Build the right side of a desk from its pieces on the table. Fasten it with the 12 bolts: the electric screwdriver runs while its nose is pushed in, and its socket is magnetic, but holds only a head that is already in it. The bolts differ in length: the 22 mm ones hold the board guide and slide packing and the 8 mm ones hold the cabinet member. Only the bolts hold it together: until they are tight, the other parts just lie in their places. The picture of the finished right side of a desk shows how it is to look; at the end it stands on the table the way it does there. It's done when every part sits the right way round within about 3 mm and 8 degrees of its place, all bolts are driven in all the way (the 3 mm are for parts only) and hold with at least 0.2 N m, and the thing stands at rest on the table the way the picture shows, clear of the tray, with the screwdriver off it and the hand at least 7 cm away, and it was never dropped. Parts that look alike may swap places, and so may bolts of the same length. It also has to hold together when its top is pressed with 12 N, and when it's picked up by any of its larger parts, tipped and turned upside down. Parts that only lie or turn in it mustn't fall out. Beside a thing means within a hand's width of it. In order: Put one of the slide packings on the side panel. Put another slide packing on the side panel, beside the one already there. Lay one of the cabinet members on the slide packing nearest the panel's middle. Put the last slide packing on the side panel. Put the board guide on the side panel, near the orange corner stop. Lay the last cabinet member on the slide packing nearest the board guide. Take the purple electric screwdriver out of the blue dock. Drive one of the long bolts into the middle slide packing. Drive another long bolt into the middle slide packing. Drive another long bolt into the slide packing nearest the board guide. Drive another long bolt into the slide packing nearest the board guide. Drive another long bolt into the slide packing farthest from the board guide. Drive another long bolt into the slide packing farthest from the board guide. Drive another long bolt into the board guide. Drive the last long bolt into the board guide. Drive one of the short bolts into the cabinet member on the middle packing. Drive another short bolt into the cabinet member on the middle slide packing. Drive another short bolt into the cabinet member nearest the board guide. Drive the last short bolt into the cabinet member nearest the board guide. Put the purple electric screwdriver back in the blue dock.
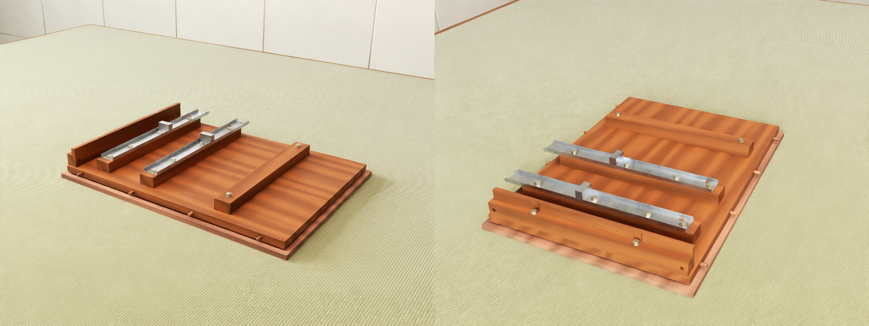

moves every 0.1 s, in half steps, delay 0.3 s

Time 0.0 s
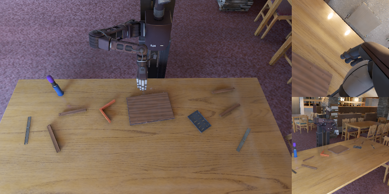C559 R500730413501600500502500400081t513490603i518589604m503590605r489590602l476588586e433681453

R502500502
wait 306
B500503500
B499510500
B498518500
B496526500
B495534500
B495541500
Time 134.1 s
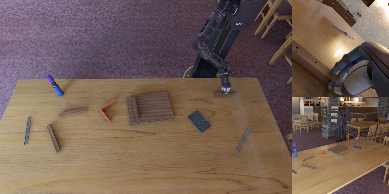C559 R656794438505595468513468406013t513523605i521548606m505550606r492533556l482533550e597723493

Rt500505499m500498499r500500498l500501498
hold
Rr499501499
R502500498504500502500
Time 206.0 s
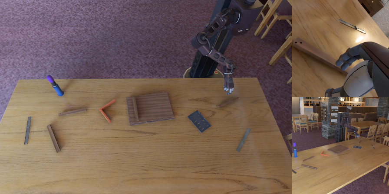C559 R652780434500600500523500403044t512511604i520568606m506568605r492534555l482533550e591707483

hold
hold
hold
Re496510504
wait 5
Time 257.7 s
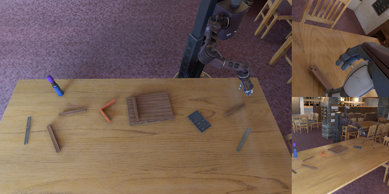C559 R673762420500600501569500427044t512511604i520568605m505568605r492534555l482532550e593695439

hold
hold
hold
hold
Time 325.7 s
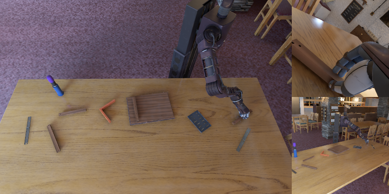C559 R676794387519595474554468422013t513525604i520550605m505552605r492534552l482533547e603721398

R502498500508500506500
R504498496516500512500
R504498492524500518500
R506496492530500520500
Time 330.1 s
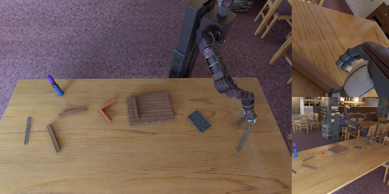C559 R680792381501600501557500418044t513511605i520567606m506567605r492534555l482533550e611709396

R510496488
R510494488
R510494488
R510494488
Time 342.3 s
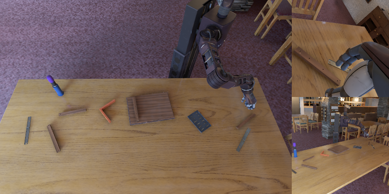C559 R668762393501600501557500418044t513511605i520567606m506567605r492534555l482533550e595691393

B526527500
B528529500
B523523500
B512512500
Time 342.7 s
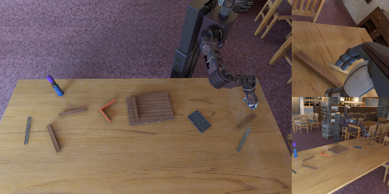C559 R677762394501600501557500418044t513511605i520567606m506567605r492534555l482533550e604691393

hold
hold
hold
hold
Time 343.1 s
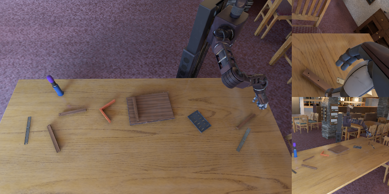C559 R687762394501600501557501418044t513511605i520567606m506567605r492534555l482533550e612691393

hold
hold
hold
hold
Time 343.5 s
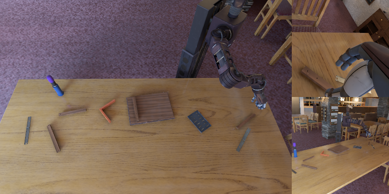C559 R686762394501600501557500418044t513511605i520567606m506567605r492534555l482533550e612691393

hold
hold
hold
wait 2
R492500502
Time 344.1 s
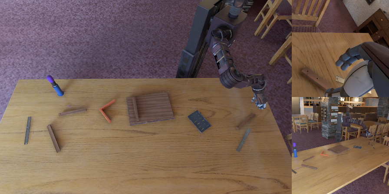C559 R686762394501600501557500418044t513511605i520567606m506567605r492534555l482533550e612691393

R480500502
R458500501
R440498497
R434498497
R438500499
R454500501
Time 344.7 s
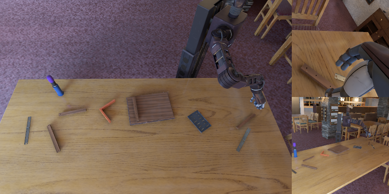C559 R681762393501600501557500418044t513511605i520567606m506567605r492534555l482533550e605692394

R470500500
R486500500
hold
hold
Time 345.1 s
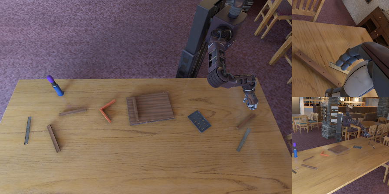C559 R669762393501600501557500418044t513511605i520567606m506567605r492534555l482533550e594692395

hold
hold
hold
hold
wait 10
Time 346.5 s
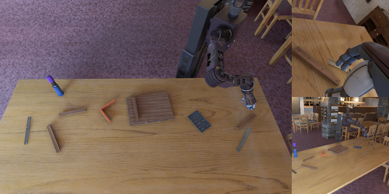C559 R668762392501600501557500418044t513511605i520567606m506567605r492534555l482533550e593693396

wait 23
R504506498496500500500
R508516494494500498500t500501500
R516534486490500494500
R524548478486502488500t500502500i500499500m499499500e528526496
R534566469478502486500t500501500
R539578465474500484500
R541584465474500482500m500499500
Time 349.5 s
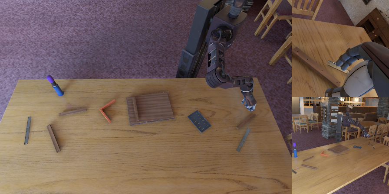C559 R671768389505600495557493418043t513512605i520567606m506567605r492534555l482533550e597696395

R536580467478500484500e546564505
R526570476484500488500
R518560484488500492500
R508544494
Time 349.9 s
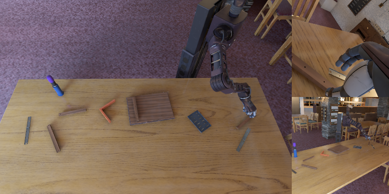C559 R678781383514597481555477420041t513513605i520566606m505566605r492534555l482533550e607707395

R502532500
R500518500498500498500
R502510500
hold
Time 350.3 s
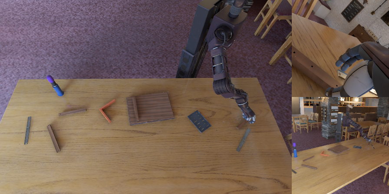C559 R681793380518595474554469422041t513513605i520566606m505566605r492534555l482533550e611715396

hold
Rt501505500i500495500m500495500
hold
Ri500494500m500495500
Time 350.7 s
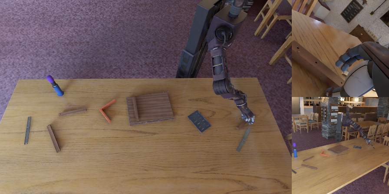C559 R681794379519595474554468422041t512513604i520566606m505566605r492534555l482533550e611716397

Rt500504500i500494500m500495500
Rt500504500i500494500m500495500
R500500502t500504500i500494500m500495500
Rt500504500i500494500m500495500
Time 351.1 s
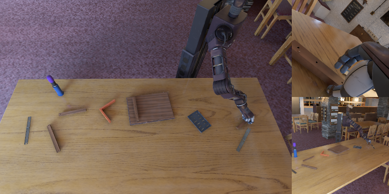C559 R681794379518595474554468422029t513518604i520559606m505560605r492534555l482533550e611716397

Rt500504500i500494500m500495500
Rt500505500i500494500m500495500
Rt500505500i500499499m500495500
Rt500503499i499496498m500499499
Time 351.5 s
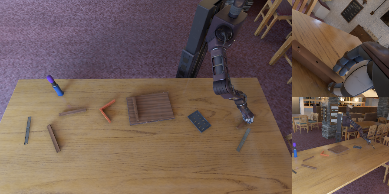C559 R681795379518595474554468422018t513522605i520553606m505553605r492534555l482533550e611716397

Rt500504499m500499499r500500498l500500498
Rt500505498i500495499m500497498
Ri500496500m500497499r500500497
Rt500504499l501500498
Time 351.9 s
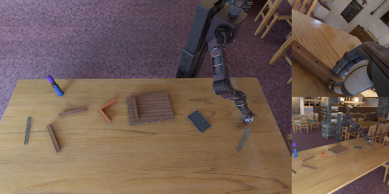C559 R681794379519595474554468422014t513524604i520550605m505551605r492534555l482533550e611716397

hold
Rr500501499
hold
Rl500501499
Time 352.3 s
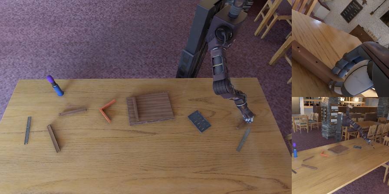C559 R681794379519595474554468422013t513524604i520548606m505551605r492534552l483533547e611716397

Rt501505499
hold
R500502500504500504500r500500499
R502500498510500506500e508484494
R504500494518500512500
R506500492526500518500
R506500492530498522500
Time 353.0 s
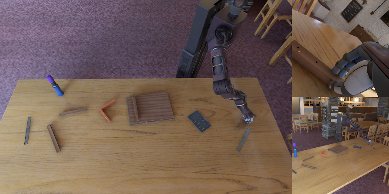C559 R681794379518595475554470421013t513525604i520548606m505551605r492535551l482534546e612715396

R506500490532498522500t500504499m500498500
R506502490532500522500e522474496
R506502490532500524500e524482498
R504502492532500524500m500499500
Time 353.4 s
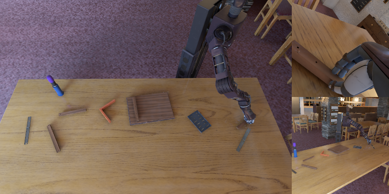C559 R682794378505600495557493418013t513524604i520548606m505551605r492535551l482534546e615708395

R504502492530500522500e532488502
R504502492530500522500
R506502490532500522500e534510505
R506504492532500522500
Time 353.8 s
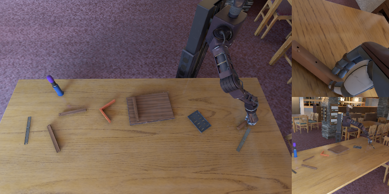C559 R683794377492599513556515419013t513524604i520548606m505550605r492535551l482534546e621704394

R506502492530500522500
R506502492530500522500
R506502494530500522500
R506502496528500518500
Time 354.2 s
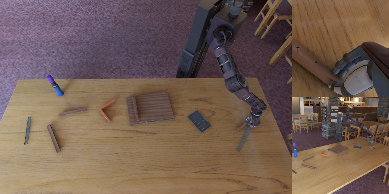C559 R683794375478592534552540425012t513524604i520548606m505550605r492535551l482534546e628707396

R504500498520500514500t500505499
R502498500510500508500i499497499
hold
hold
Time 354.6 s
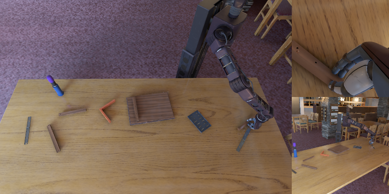C559 R684794374467580551545561435013t513524604i520548606m505550605r492535551l482534546e638713400

R500498502
hold
Rm500498499
R500498500498500498500t500502499i500498499m500499499
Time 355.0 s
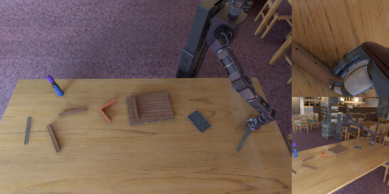C559 R684794374465577553544564436012t513525604i520548606m505551606r492535551l482534546e640714401

R502498500492500494500t500501500i500499500m500499500
R502496498484500488500t500498500i500502500m500502500
R504494498476500484500t500496500i500504500m500504500
R504492498470500480500t500498500
R504492498468500476500t500495500i500510500m500507500r500500501l500500501
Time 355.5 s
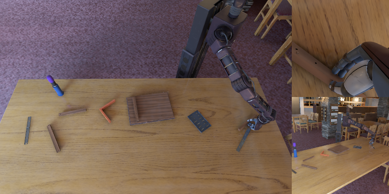C559 R685794374468581549546559433013t512524604i520548606m505551606r492535551l482534546e637712400

R504492498468500476500t500495500i500510500m500507500r500500502e464468485
R504494498468500478500t500497500l500500501
R506494498468500478500t500496500i500505500m500505500r500500502l500500501e468492492
R504494498468500476500l500500501
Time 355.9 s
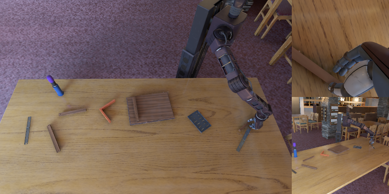C559 R686793372478592533552539424024t512520604i520556606m505557605r492535551l482534546e628706396

R504492498470500476500t500495501i500505500m500505500r499500502l500500501
R504490496474500480500l500500501
R502490500480500486500t500496500i500504500m500504500
R496492508m500502500r500499501l500500501
